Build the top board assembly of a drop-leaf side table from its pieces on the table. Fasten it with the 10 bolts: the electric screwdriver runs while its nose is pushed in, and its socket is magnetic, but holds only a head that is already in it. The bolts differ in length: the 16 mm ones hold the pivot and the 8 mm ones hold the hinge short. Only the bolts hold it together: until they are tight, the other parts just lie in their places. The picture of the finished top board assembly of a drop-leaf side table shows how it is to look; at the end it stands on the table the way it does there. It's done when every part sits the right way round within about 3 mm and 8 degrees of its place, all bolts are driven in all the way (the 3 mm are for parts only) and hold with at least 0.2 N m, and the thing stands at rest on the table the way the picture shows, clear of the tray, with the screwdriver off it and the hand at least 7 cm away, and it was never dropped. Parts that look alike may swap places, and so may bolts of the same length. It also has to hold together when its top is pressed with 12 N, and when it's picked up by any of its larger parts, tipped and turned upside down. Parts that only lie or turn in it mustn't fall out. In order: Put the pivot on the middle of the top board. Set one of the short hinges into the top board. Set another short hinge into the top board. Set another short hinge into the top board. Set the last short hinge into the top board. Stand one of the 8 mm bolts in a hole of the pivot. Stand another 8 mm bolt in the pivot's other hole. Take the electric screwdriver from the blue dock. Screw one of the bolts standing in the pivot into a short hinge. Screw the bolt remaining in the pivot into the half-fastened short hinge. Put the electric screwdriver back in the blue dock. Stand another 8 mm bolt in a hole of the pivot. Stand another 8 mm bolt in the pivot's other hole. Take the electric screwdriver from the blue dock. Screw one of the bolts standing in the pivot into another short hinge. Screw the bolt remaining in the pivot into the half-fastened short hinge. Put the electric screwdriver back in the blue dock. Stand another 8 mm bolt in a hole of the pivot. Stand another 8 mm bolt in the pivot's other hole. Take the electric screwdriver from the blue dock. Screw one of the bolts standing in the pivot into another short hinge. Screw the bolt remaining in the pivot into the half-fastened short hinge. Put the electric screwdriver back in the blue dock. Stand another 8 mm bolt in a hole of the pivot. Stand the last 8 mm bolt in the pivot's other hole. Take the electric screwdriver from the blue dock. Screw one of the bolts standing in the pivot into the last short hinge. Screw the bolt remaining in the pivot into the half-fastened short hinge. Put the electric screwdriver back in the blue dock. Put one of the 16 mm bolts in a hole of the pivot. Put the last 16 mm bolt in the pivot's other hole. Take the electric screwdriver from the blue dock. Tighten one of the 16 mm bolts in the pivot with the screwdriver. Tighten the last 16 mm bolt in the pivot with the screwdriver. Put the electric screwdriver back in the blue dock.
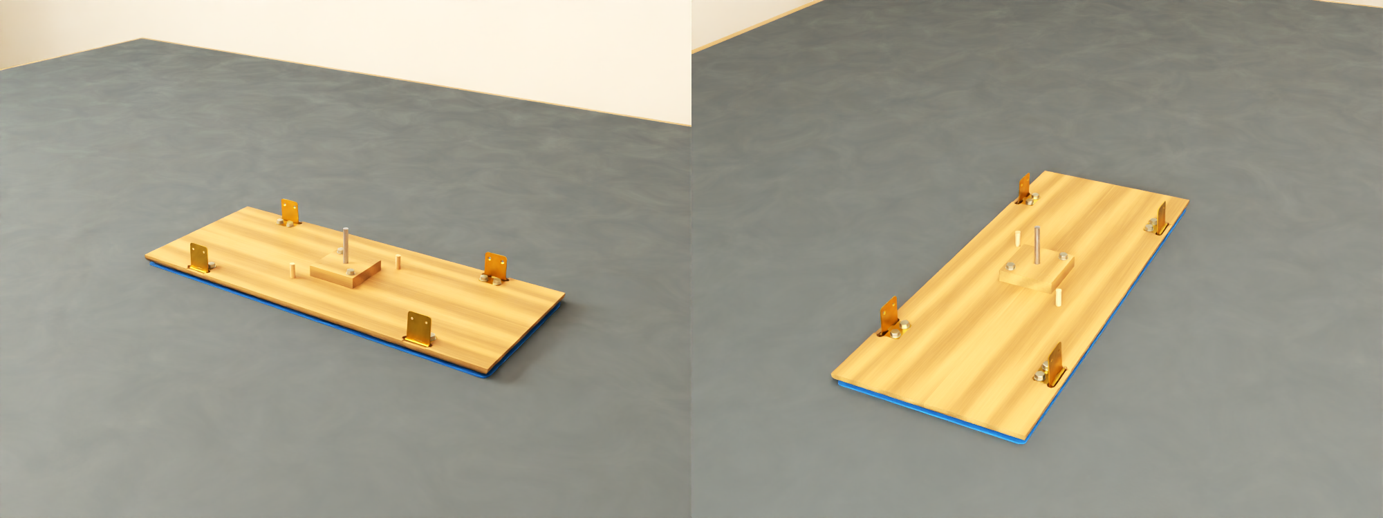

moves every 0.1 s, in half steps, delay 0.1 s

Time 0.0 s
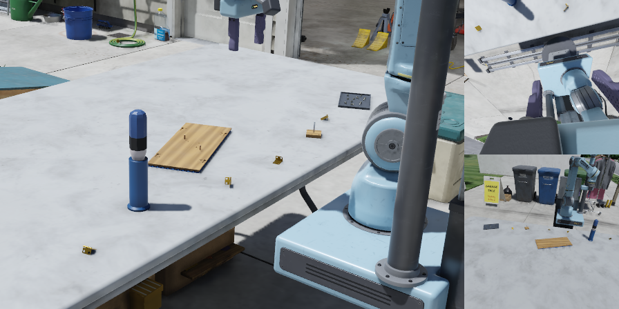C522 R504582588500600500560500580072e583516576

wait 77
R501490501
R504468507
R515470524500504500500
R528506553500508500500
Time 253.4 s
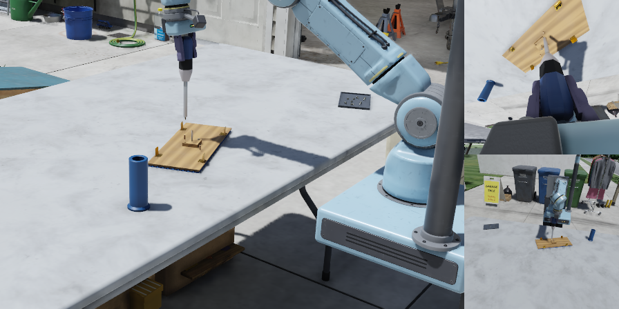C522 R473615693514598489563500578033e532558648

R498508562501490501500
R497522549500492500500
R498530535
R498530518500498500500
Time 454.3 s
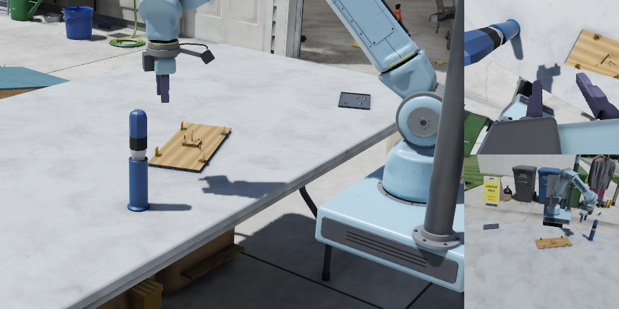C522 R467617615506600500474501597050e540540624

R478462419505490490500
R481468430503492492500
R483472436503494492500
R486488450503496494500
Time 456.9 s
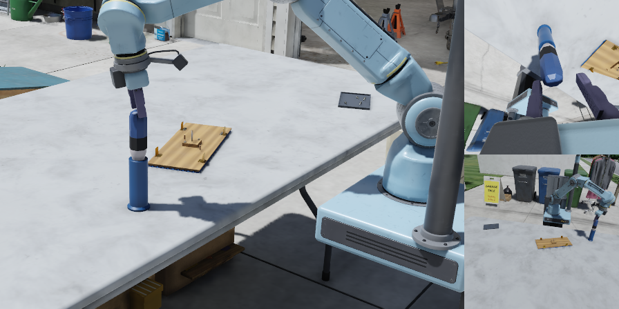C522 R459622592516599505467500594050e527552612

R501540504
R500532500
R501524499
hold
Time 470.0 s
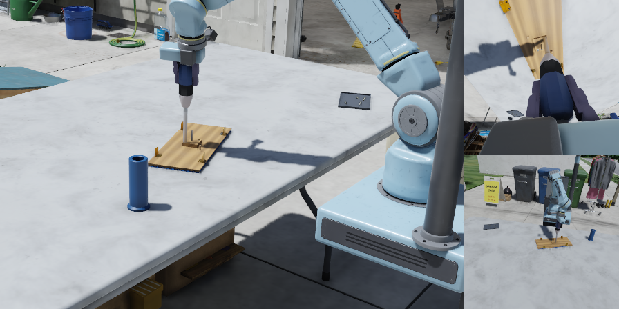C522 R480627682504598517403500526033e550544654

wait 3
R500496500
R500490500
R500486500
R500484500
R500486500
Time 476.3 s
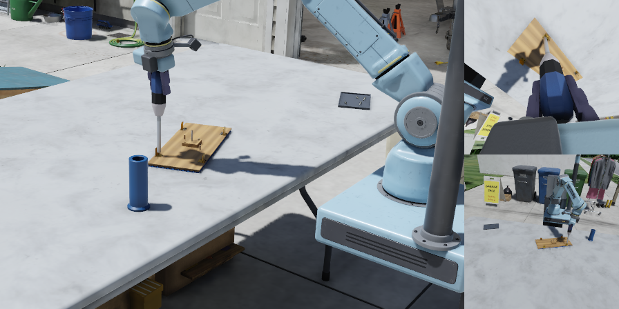C522 R465627661512598513429500570033e535551641

R500502497
R500504497
R500506500
R500506500
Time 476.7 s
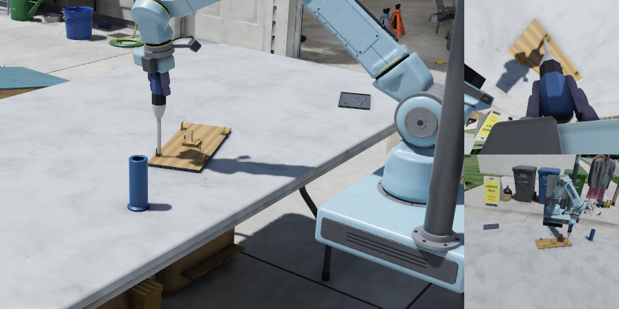C522 R465628660512598513429500570033e535551641

hold
R500502500
hold
R500500500
hold
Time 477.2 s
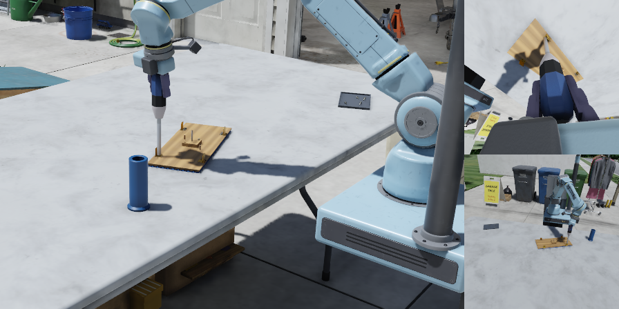C522 R465629660512598513429500570033e534551641

hold
R499500499
hold
R501500499
hold
R503500500
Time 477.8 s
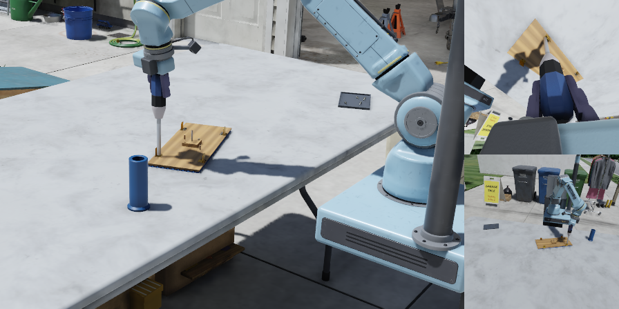C522 R465629660512598513429499570033e535551641

R501500501
hold
R498500504
hold
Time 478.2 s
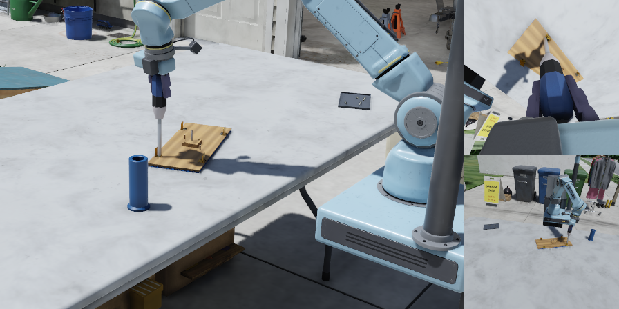C522 R465629660512598512429500570033e535551641

R499500501
R497500500
hold
R499500499
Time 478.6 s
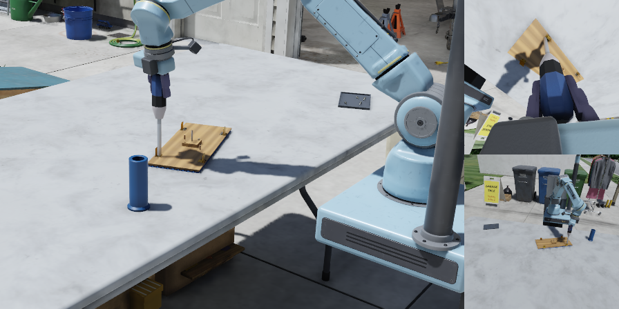C522 R465629660513598512429501570033e534551641

hold
R500500500
hold
hold
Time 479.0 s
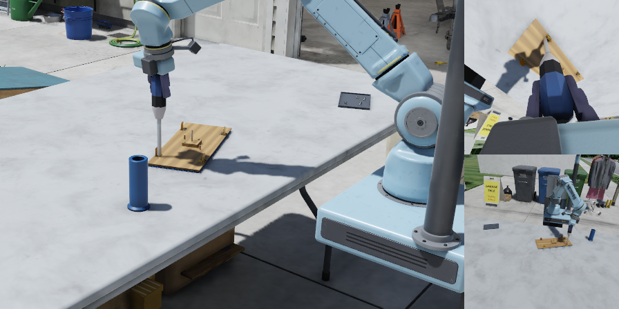C522 R465629660513598513429500570033e534551641

hold
hold
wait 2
Re495494480
hold
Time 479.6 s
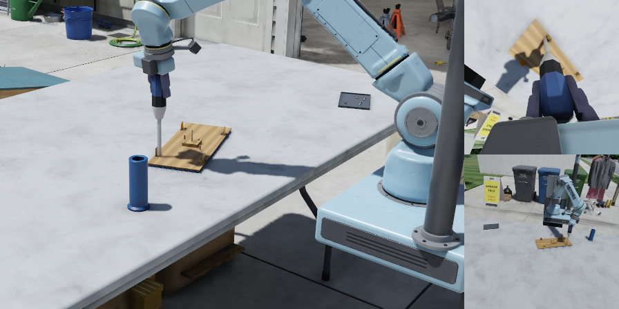C522 R465629660513598512429500570033e534551641

hold
R500504500
R500506500
R499508501
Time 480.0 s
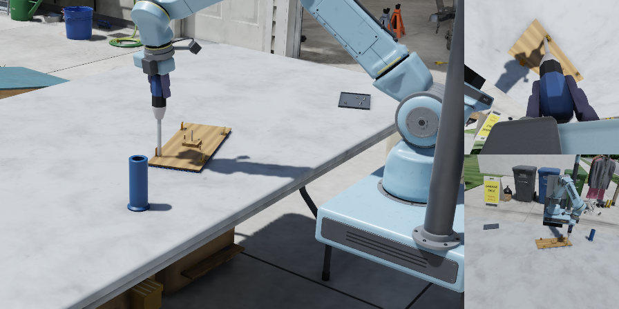C522 R465629660512598513429500570033e534550638

R499508501
R499508501
R500508500
R500510500
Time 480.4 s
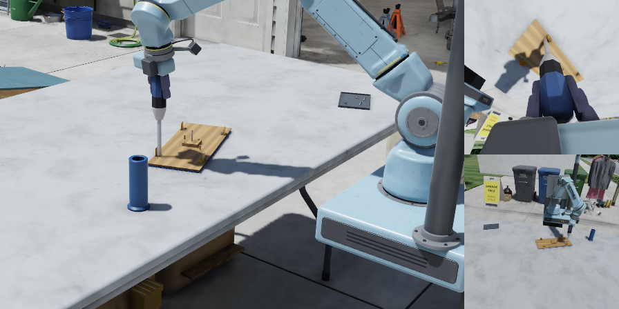C522 R465629660513598513429500570033e534551639

hold
R499508501
R499508501
R499510501
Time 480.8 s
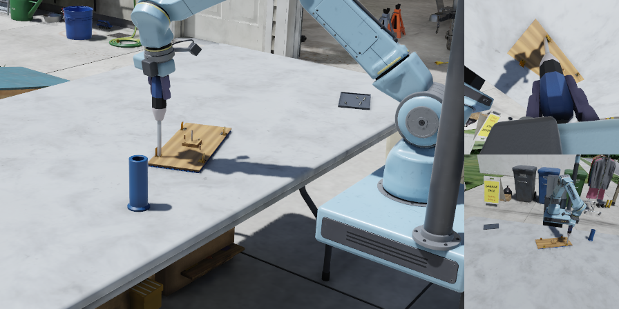C522 R465630660512598513429500570033e534551639

hold
hold
R499510501
hold
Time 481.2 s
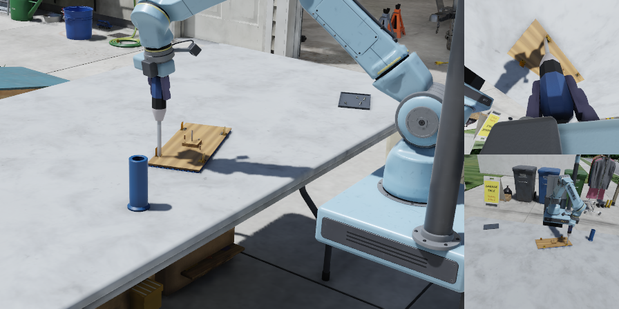C522 R465630660513598513429500570033e533551639

hold
hold
hold
R500510500
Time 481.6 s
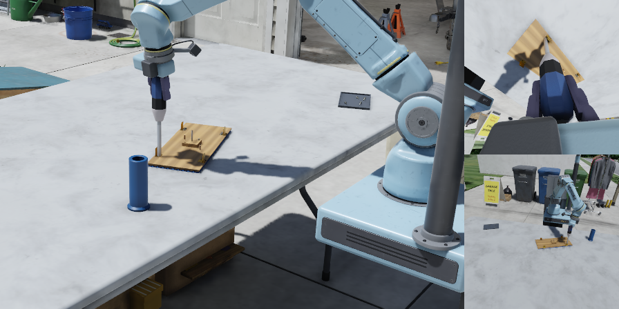C522 R465630660513598513429500570033e533551639

hold
R499510501
hold
hold
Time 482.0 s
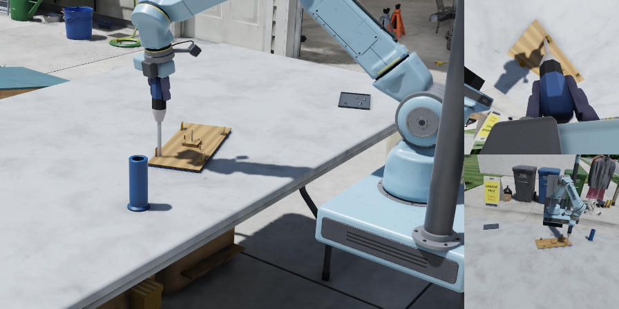C522 R465630660513598513429500570033e533551639

hold
R499510501
hold
R499510501
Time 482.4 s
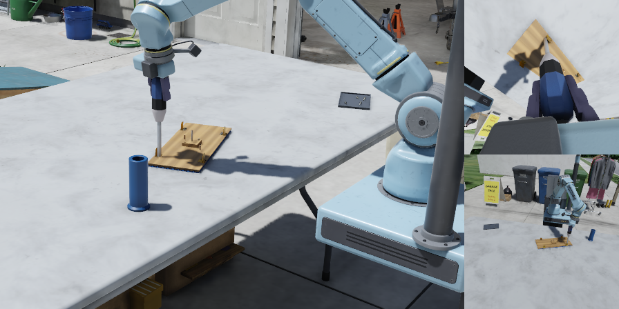C522 R465631660513598513429500570033e533551639

hold
hold
hold
hold
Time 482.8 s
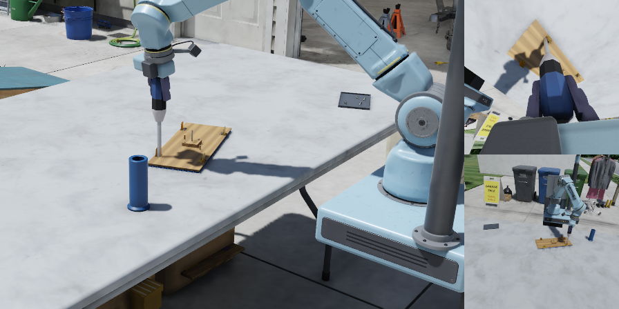C522 R465631660513598513429500570033e533551639

hold
hold
hold
Re496500490
hold
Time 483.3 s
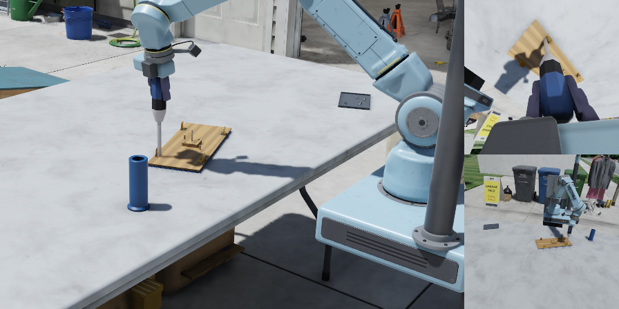C522 R465631660512598512429500570033e533551638

hold
hold
R499506501
R501486501
R503460503501502501500
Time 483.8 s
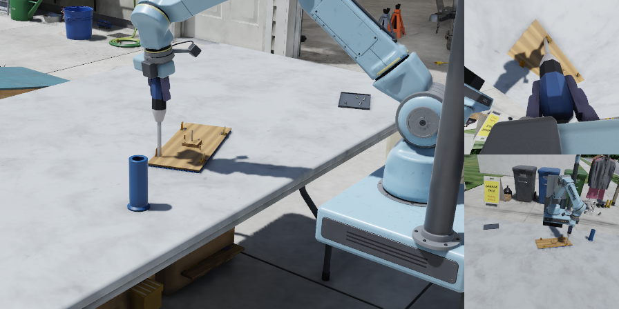C522 R465631660513598513429500570033e533551637

R508436509501514501500
R516422517501528501500
R532448536500538500500
R545474551500544500500
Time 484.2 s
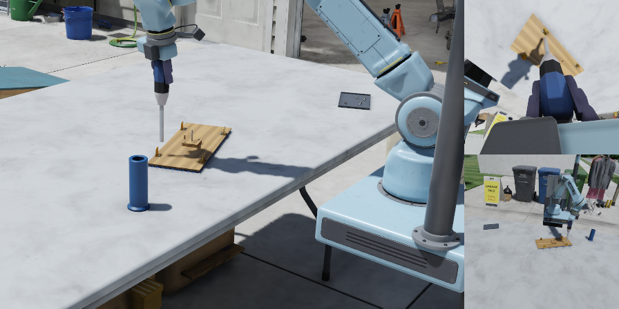C522 R467619662513598512436499577033e536547636

R548492554500544500500
R544496547500542500500
R543498545500540500500
R541498544500536500500
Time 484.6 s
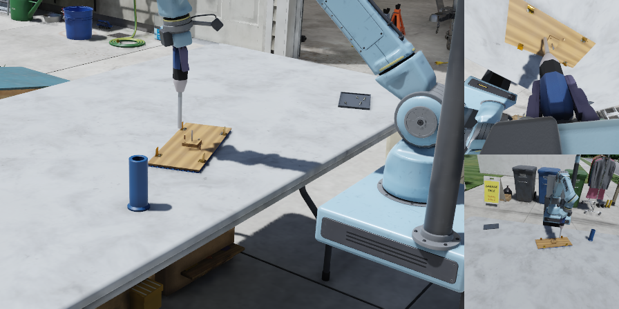C522 R478616674516598506469499595033e542543641

R536500538500530500500
R529504533500522500500
R521512522500514500500
R511518512500508500500
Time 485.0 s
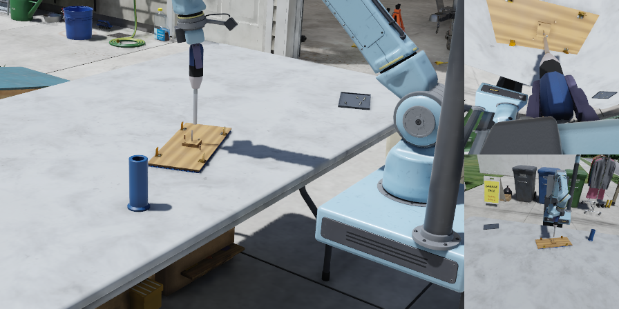C522 R485617682517598502489500599033e545543644

R503512503
hold
hold
R500498500
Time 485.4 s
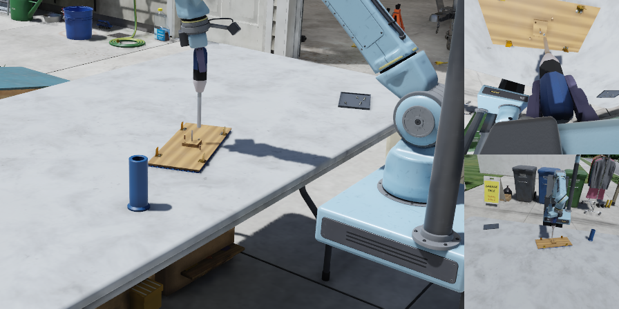C522 R486619683517598502491500600033e545543645

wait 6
R500500500
R500506500
R501510499
R501512499
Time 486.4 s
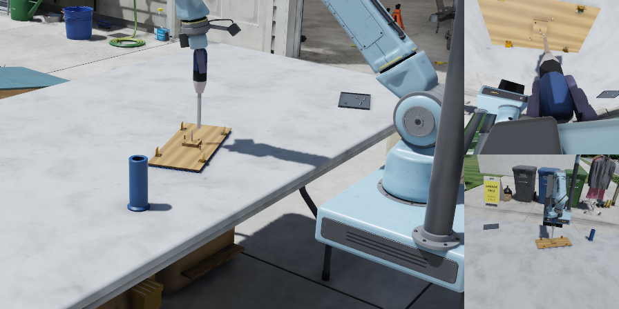C522 R486620683517598502491500600033e545543645

R501512499
R500512500
R500512500
R500512500
